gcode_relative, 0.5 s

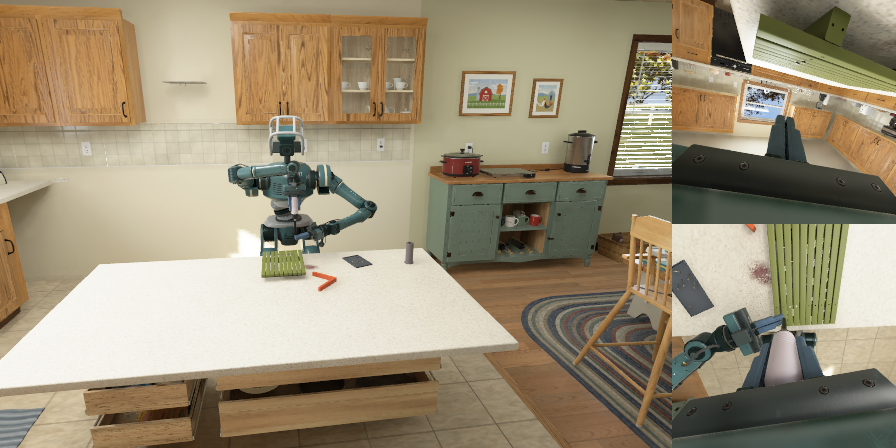R 437 15 1039, 1 0 -100, 18 -98 0, 33. L 435 25 881, 26 -96 -13, 97 26 0, 1. Base. Camera 2499 -86 1568, -95 14 -29, 15 99 0

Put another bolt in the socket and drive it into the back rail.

T1 G91 G1 X0.4 Y-0.1 Z1.5 A0.0 B0.0 C0.0 S1.4
T2 G91 G1 X0.0 Y0.0 Z0.0 A0.0 B0.0 C0.0 S0.0
